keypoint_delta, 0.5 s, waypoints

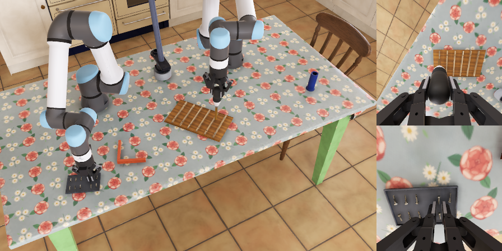R -453 1354 954, 0 100 0, 100 0 5, 10. L 112 1097 1220, 1 100 -1, -89 1 45, 36. Camera 2151, -1 73 68, 100 1 0

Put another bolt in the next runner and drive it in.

R500510500 L500499500508500496491500504
